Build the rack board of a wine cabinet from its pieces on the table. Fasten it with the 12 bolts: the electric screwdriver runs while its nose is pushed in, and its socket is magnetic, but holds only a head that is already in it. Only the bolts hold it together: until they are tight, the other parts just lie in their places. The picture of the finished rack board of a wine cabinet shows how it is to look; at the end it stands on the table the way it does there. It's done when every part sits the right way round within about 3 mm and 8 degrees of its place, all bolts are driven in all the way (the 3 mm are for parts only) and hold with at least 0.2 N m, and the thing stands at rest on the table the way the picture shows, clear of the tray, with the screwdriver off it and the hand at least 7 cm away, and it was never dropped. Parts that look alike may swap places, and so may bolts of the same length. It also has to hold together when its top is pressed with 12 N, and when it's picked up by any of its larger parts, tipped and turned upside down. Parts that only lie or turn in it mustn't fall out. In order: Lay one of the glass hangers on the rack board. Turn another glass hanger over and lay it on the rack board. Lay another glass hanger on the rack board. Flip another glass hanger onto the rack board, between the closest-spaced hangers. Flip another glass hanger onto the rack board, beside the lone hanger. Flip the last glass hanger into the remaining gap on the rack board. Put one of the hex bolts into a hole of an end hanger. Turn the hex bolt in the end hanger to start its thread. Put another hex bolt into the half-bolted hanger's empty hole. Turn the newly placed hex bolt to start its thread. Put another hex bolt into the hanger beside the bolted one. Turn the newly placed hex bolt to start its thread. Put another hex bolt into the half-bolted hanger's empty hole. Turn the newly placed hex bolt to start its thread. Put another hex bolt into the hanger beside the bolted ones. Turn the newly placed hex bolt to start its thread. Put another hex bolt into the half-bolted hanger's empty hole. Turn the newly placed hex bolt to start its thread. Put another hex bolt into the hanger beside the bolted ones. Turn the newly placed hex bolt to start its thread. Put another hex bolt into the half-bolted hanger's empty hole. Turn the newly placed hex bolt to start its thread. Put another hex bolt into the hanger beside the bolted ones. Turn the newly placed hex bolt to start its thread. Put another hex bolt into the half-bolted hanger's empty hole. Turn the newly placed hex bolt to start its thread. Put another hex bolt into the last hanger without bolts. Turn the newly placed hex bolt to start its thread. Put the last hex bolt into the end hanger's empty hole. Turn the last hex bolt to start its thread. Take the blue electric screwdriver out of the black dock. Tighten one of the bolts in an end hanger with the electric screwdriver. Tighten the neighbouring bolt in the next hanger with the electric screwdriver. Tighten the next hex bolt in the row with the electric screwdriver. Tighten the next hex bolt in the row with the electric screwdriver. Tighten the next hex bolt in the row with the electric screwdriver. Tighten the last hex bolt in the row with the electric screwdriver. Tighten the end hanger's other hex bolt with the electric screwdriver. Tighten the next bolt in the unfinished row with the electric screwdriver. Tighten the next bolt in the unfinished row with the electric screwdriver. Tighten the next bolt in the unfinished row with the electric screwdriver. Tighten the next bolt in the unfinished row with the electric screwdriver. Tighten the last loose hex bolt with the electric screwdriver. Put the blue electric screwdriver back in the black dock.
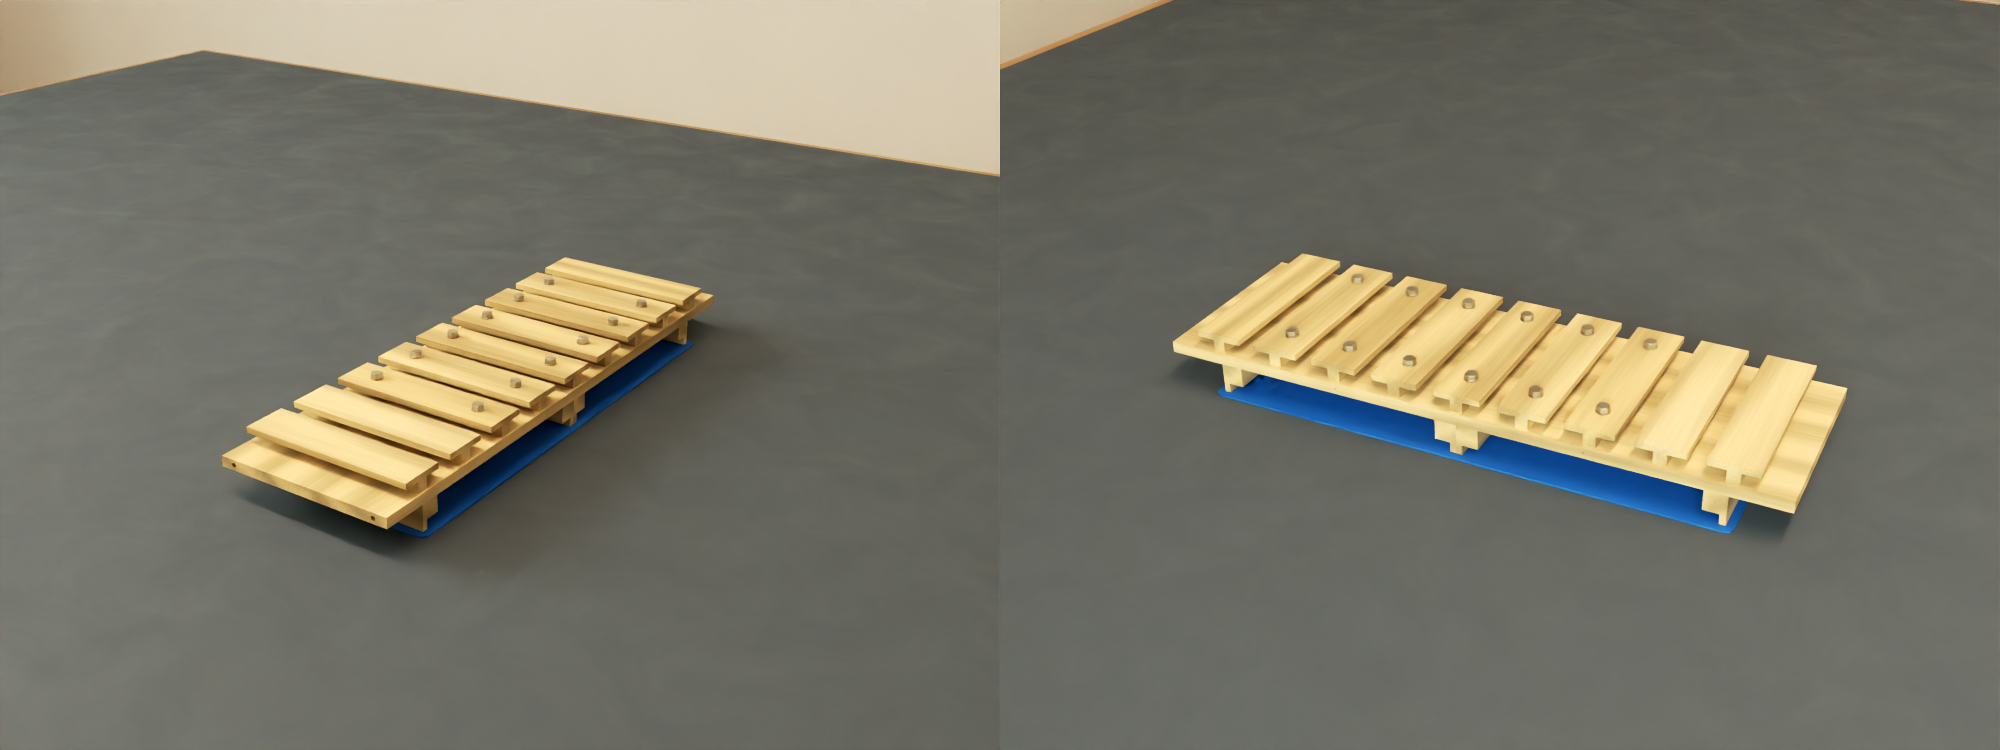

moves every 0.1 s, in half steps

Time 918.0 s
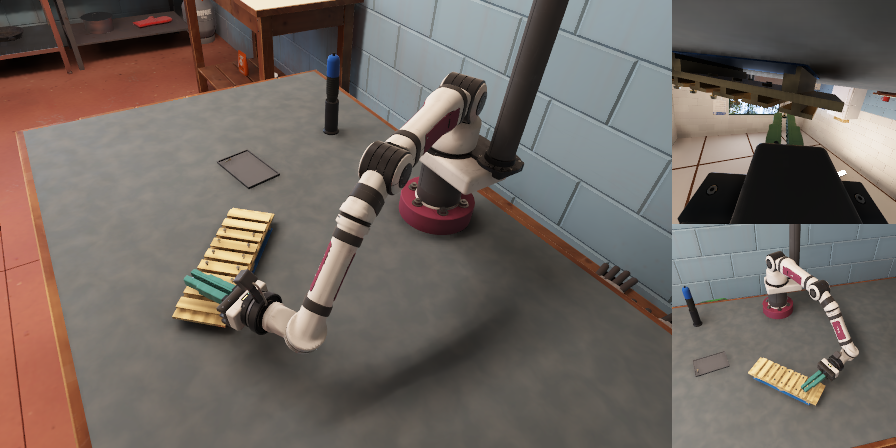C541 R441656394417511555445505417006

R499508502
hold
R500504500
R500502500
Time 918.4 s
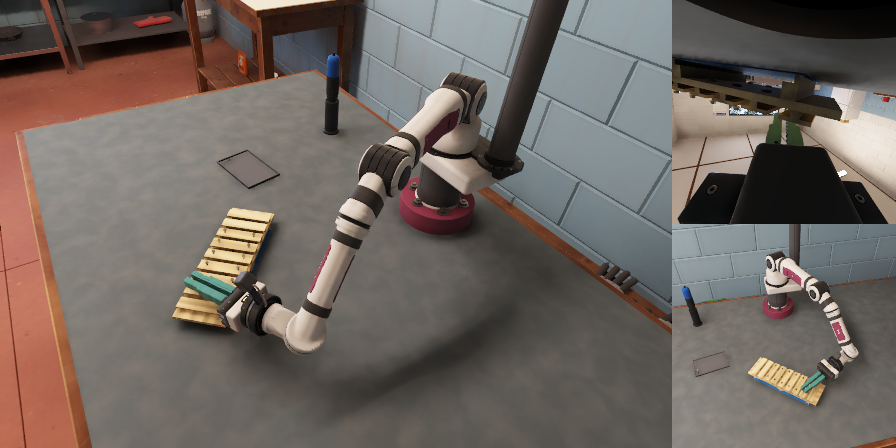C541 R441657395417512555445505417006

hold
hold
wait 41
R500502500
R499504502
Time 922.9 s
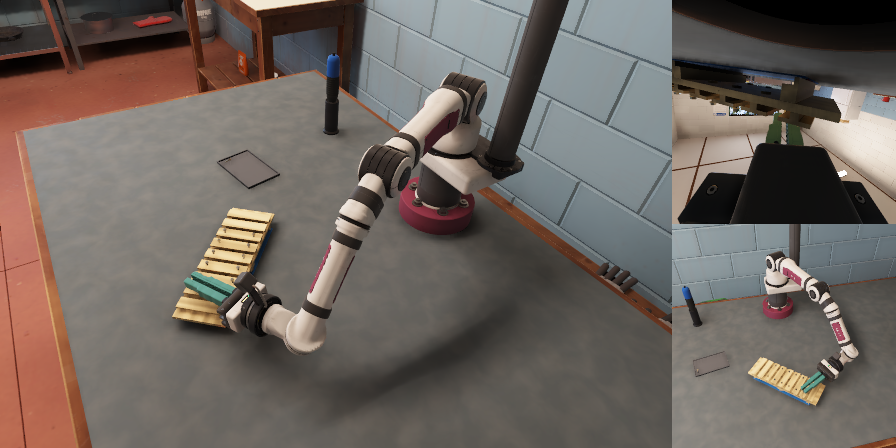C541 R441658395417512555445505417006

R499506502
hold
R500504500
hold
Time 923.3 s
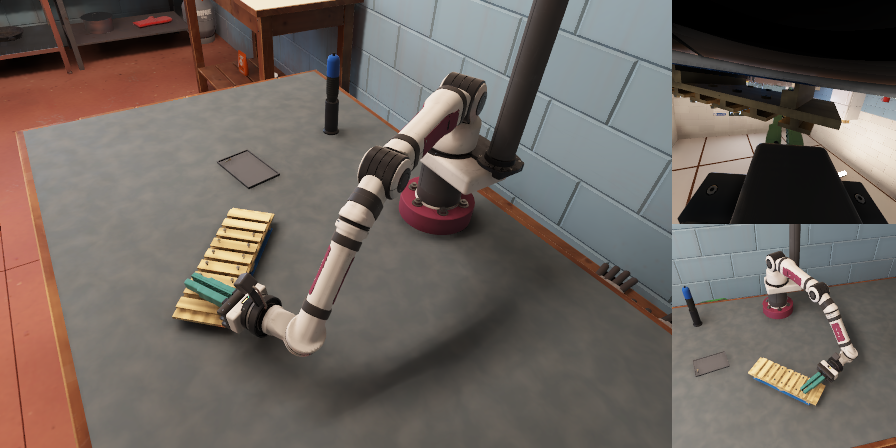C541 R441658395417512555445505417006

R500504500
hold
R500504500
hold
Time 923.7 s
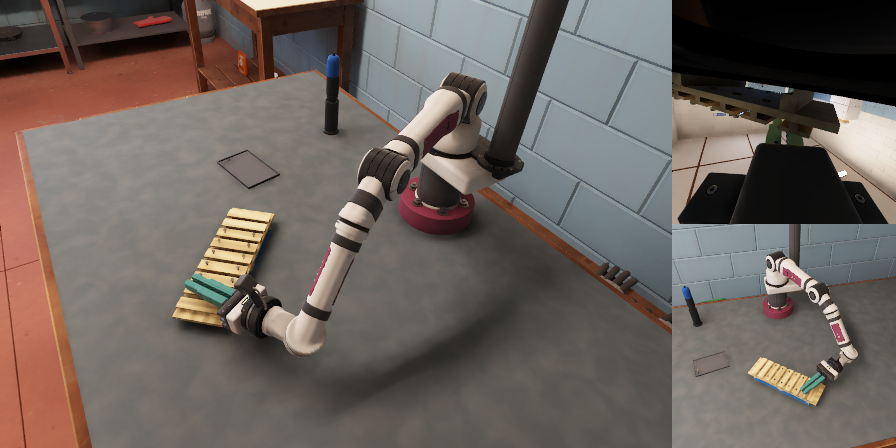C541 R441659395417512555445505417006

R501504498
hold
R501504498
R499504497
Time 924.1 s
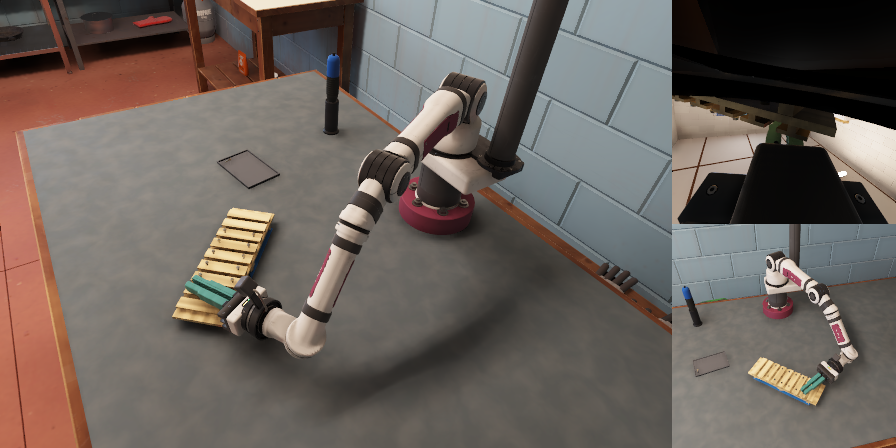C541 R441660395417512555445505417006

R499504497
R500504500
R500504500
R500504500
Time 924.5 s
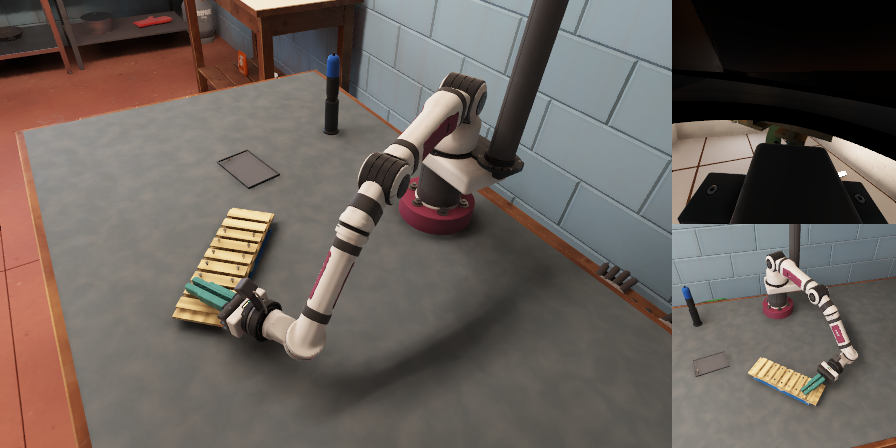C541 R441661394417512555445505417006

R500504500
R500504500
hold
hold
hold
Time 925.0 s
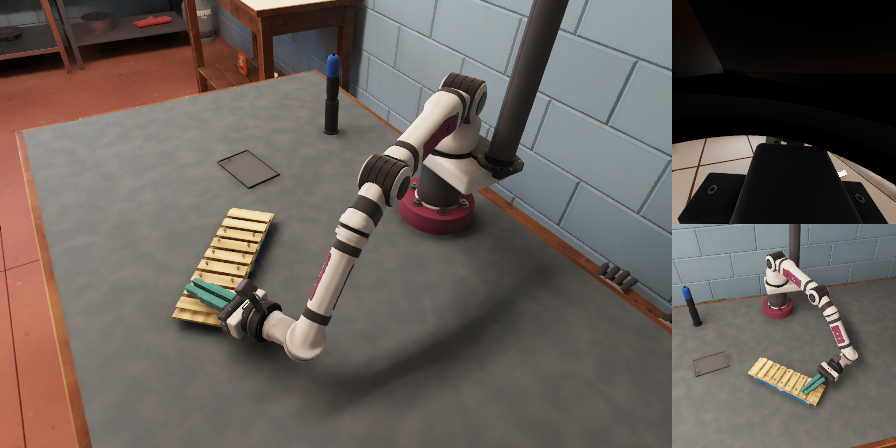C541 R441661394417511555445505417006

hold
hold
hold
hold
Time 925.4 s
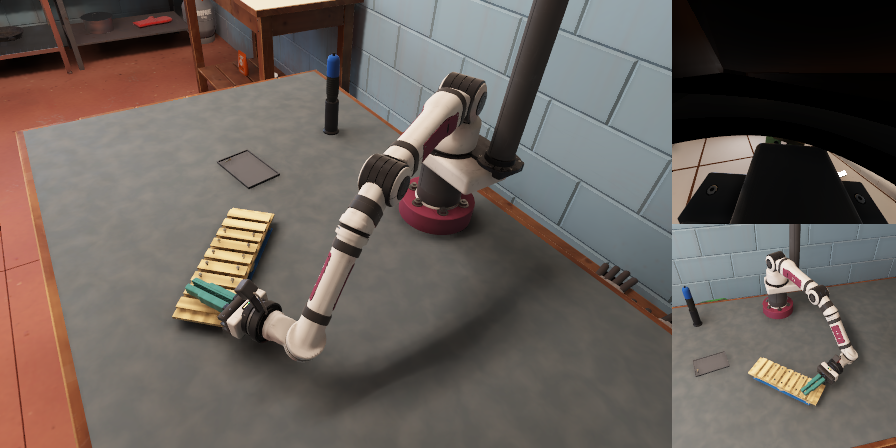C541 R441661394417511555445505417006

hold
hold
hold
hold
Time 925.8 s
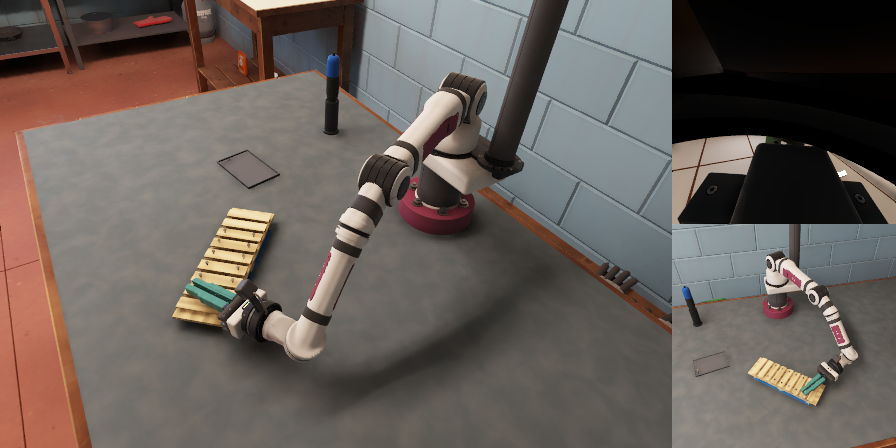C541 R441661394417511555445505417006

hold
hold
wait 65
R500500500
R502498501501500498514
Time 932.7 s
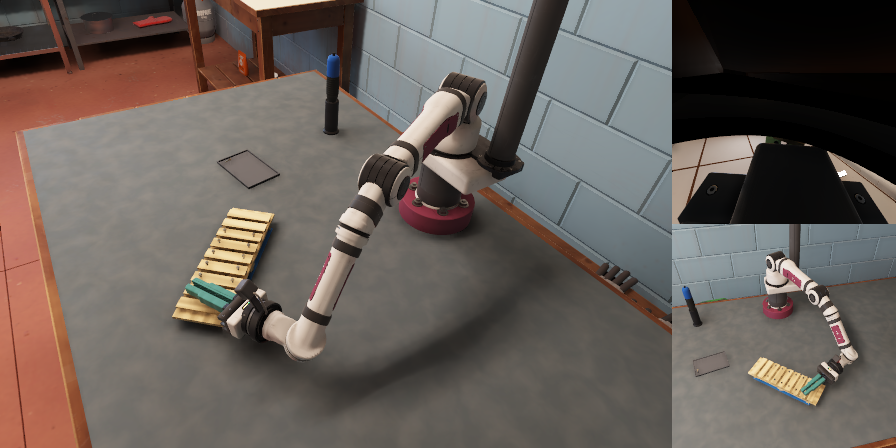C541 R441661394417511555445505417006

R502498501500500500512
hold
hold
R500498500498500495500
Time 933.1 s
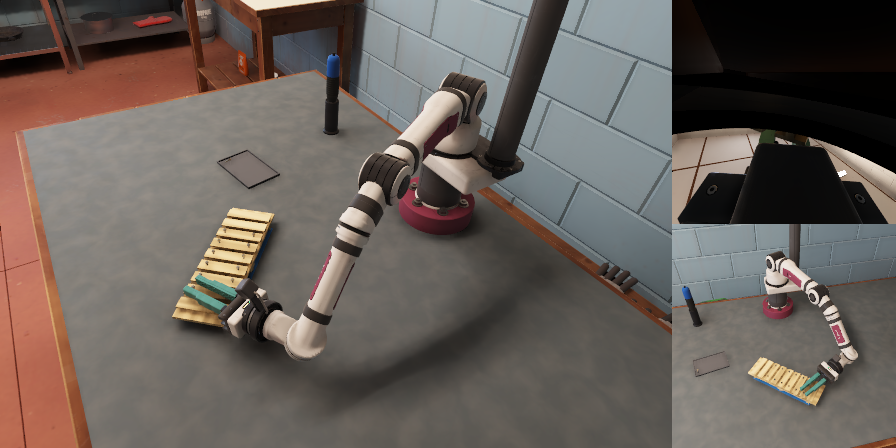C541 R441661394417511555445505417018

R500492500491500486500
R498490499483502476500
R498492499476502467500
R500496500472502461500
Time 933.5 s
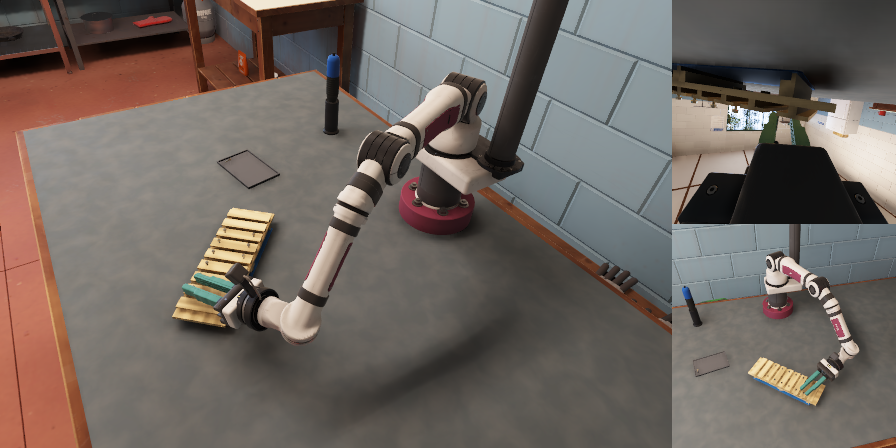C541 R441660394421529554445505416018

R500500500468502455500
R500502500466502450500
R501504498464502448500
R503506499464504448500
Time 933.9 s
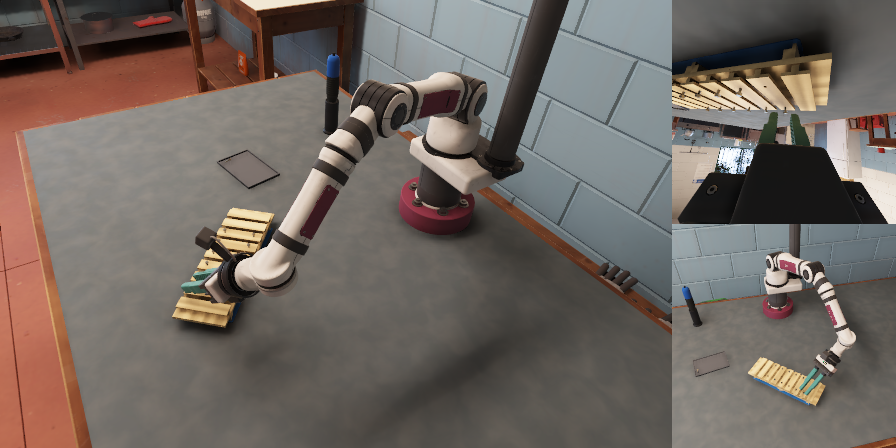C541 R441660394437564544446504416018

R501504498464504450500
R502504501464502450500
R500504500464502450500
R501506498466502450500
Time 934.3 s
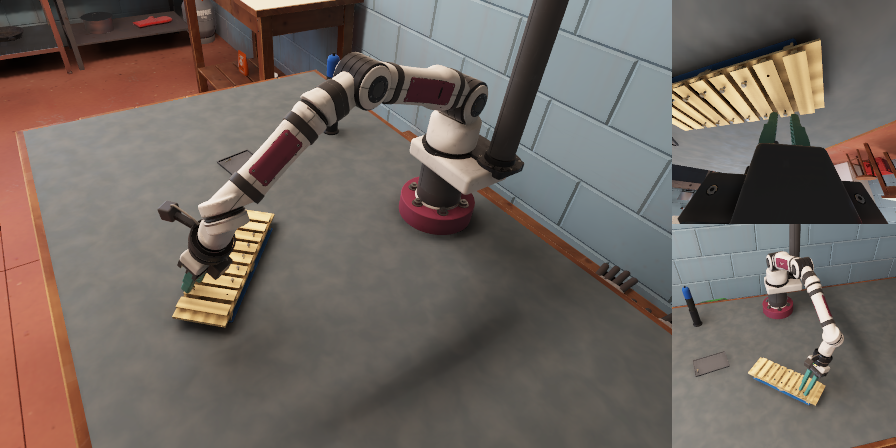C541 R441661394466590525445502417018

R503506499467502453500
R503504499469502458500
R502506501474502467500
R503506499481500476500
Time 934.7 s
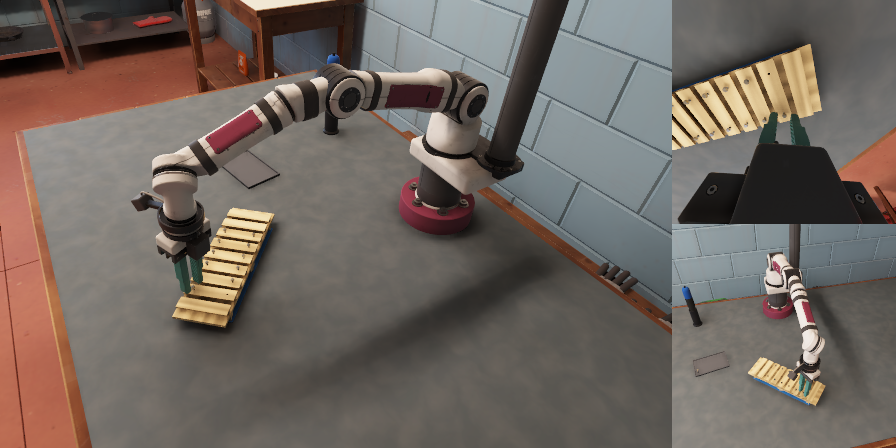C541 R442662394494600506444501417018

hold
hold
hold
hold
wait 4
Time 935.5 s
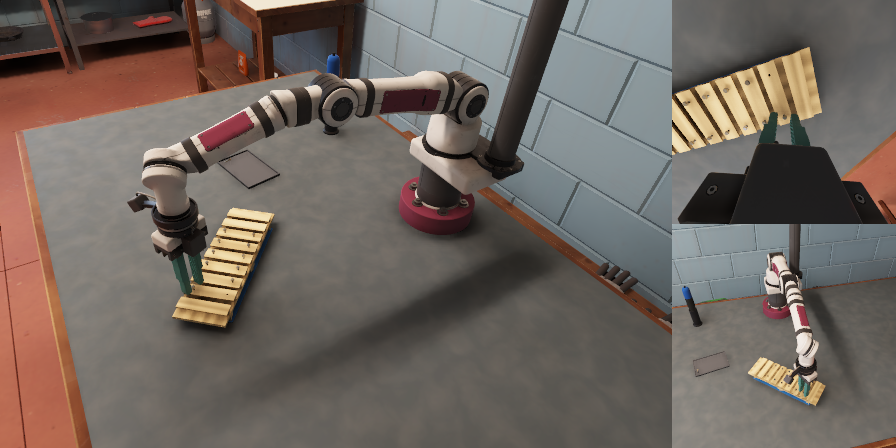C541 R442662394499600502445501417018

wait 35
R500502500
R501504498500500500482
hold
hold
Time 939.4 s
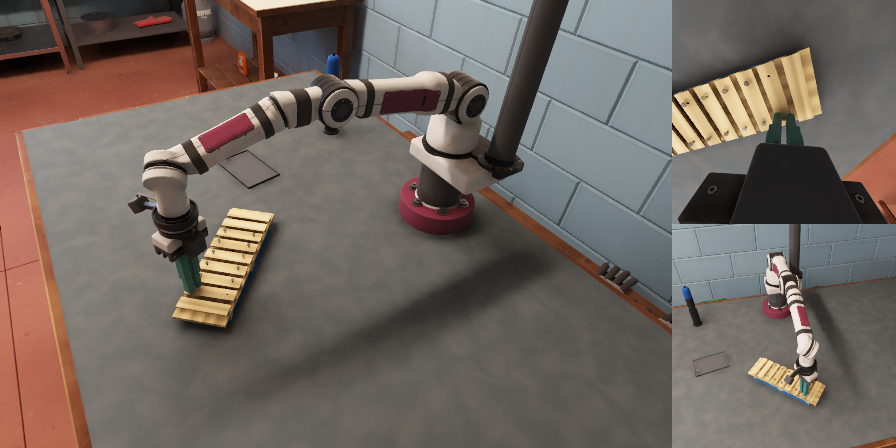C541 R442663393499600502445501417006

hold
hold
R502502501
R502502501500508500500
R503502499501532498500
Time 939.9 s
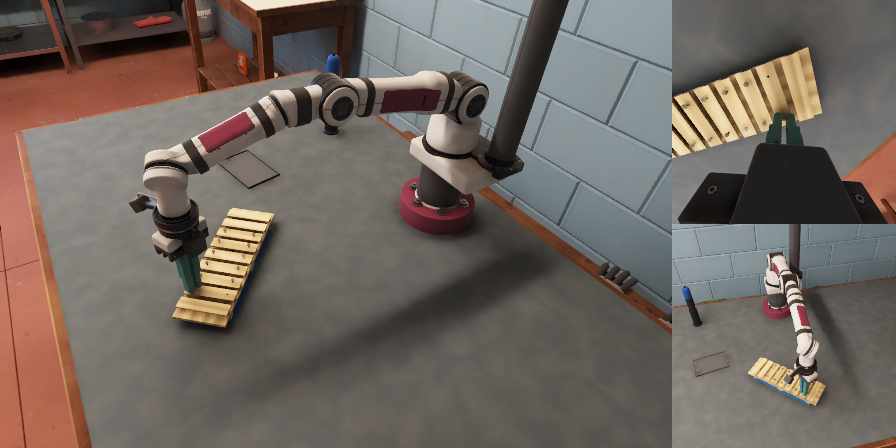C541 R442663393499600502441501419006

R501502498501558498500
R500502500500584500500
R500502500498600499500
R499502502500608500500
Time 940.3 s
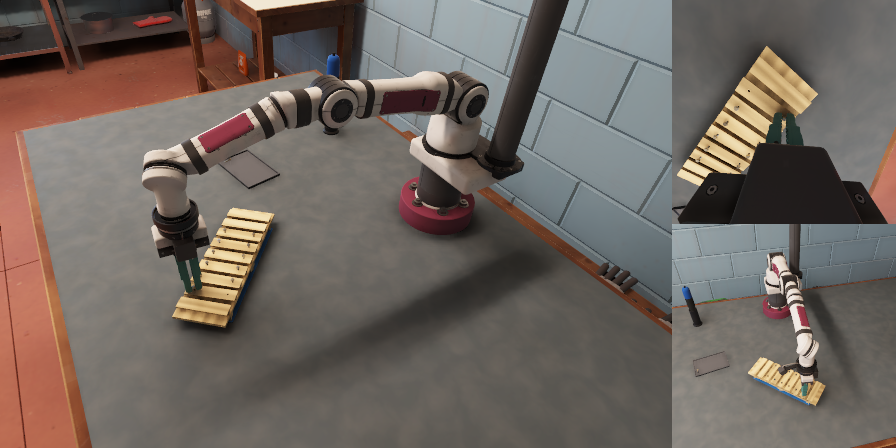C541 R442663393500600501405501468006

R500502500500608500500
R502502501500608500500
R502504501500608500500
R500504500500608500500
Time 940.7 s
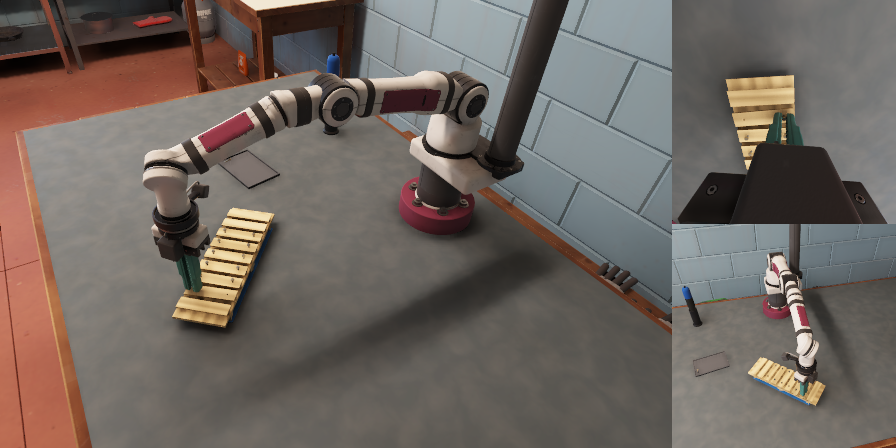C541 R442663394501600501410500543006

R500504500500608500500
R500504500500608500500
R500504500498608499500
R500504500498610499500
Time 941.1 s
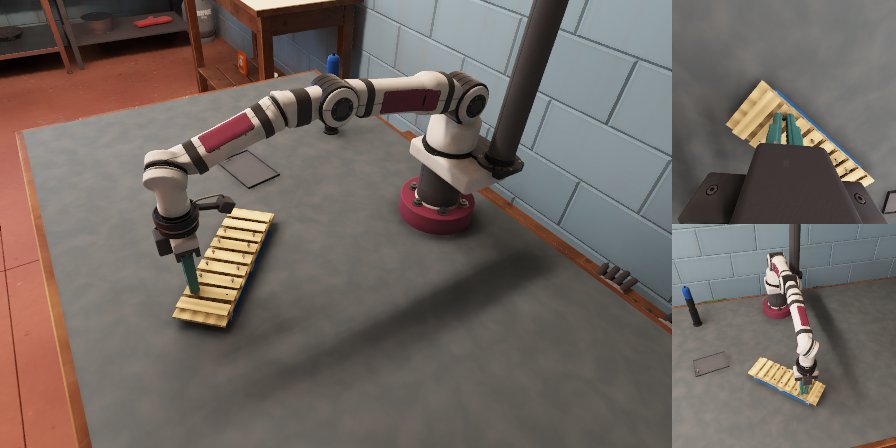C541 R442663394501600500465501593006

R500504500500608500500
R500504500500608500500
R500504500500608500500
R500506500500608500500
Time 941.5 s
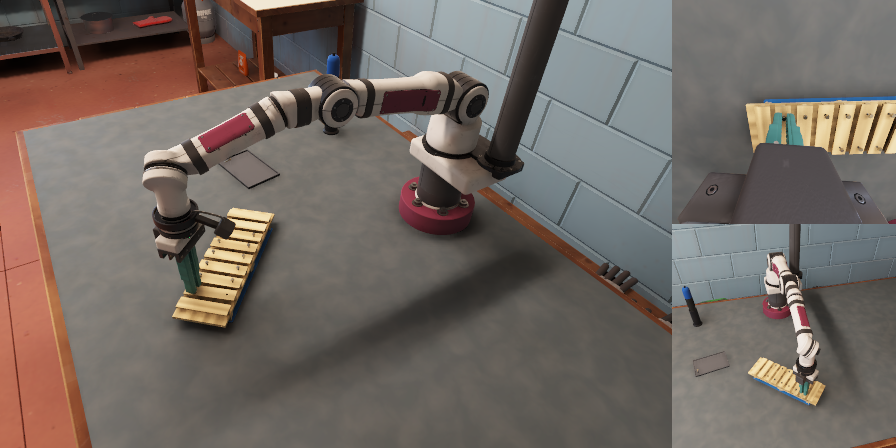C541 R442663395501600499540500592006

R500506500500604500500
R500506500500588500500
R500506500500566500514
R498504499500536500510
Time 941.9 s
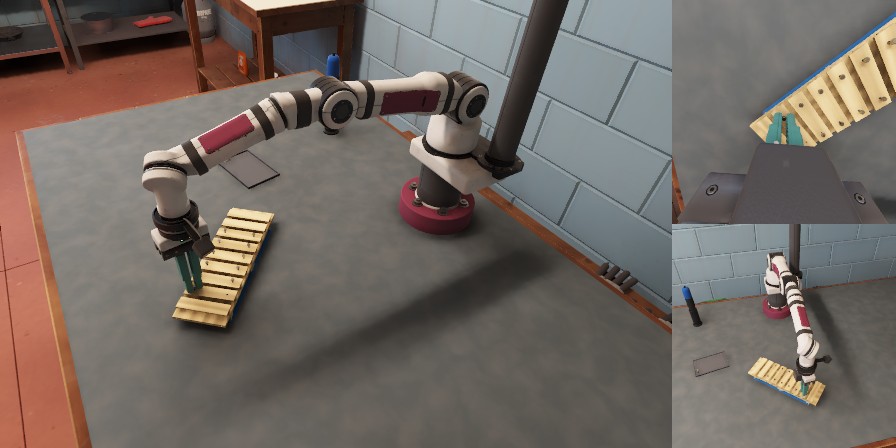C541 R443663394500600499583500556007

R498502499499504502500
R497500501499468502500
R500500500500438500500
R500500500500412500500
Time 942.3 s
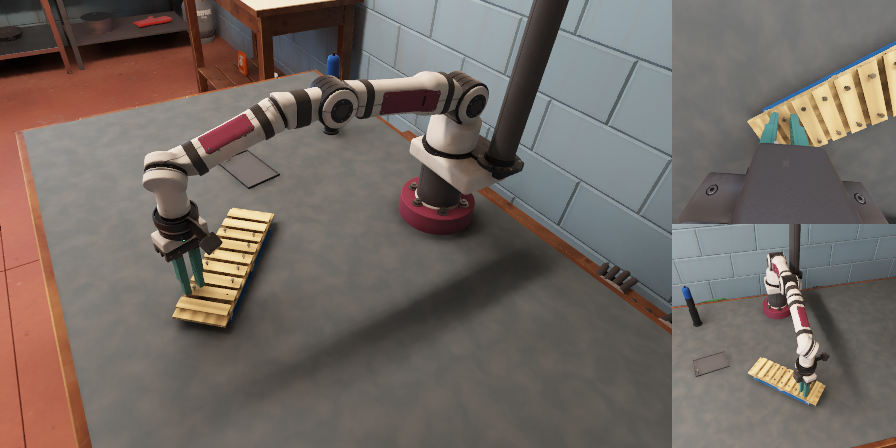C541 R442663394500600499564501577016

R500500500500396500500
R500498500500388500500
R500498500500386500500
R500500500500388500500
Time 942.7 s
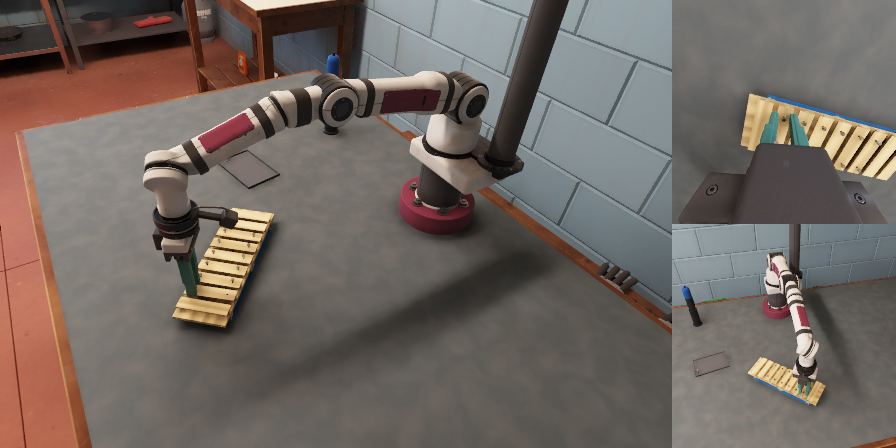C541 R442663394501600499491501600016

R500500500500394500500
R500500500500408500500
R500498500502432501500
R500498500502462501500
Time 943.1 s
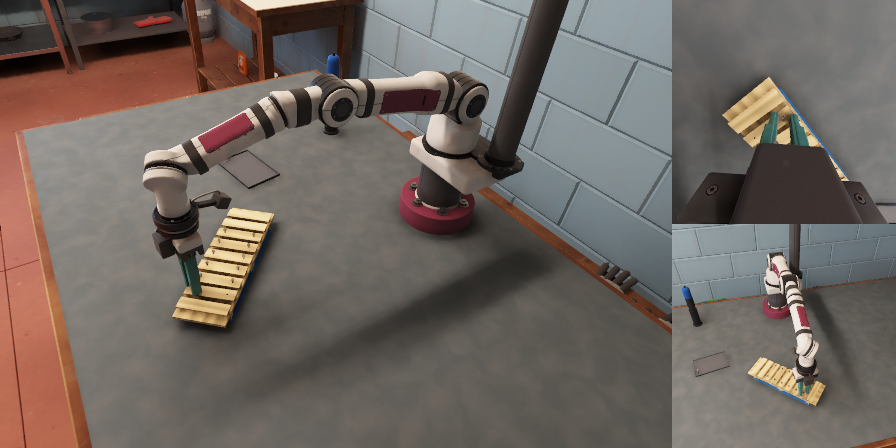C541 R442663394501600500438500578016

R500496500500488500484
hold
hold
hold
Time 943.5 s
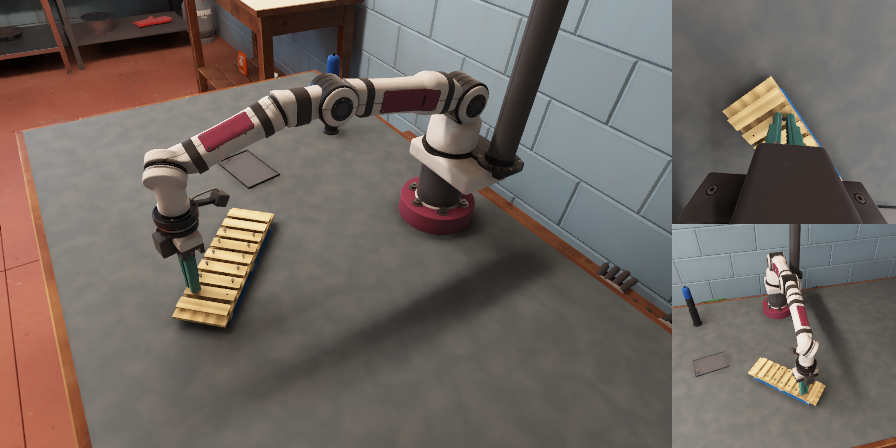C541 R442662394501600500436501577006

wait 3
R500502500
R500504500500506500500
R500504500500530500500
R500504500500558500500
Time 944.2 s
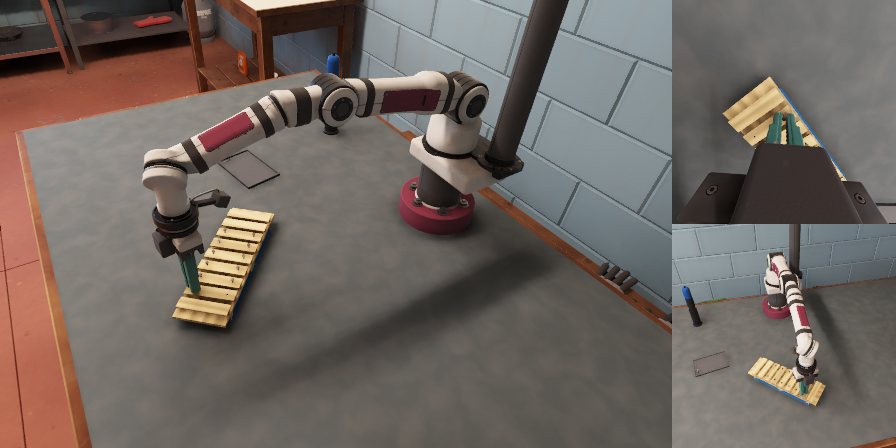C541 R442662394501600500443501582006

R500504500500584500500
R500504500500600500500
R500504500500608500500
R500504500500610500500
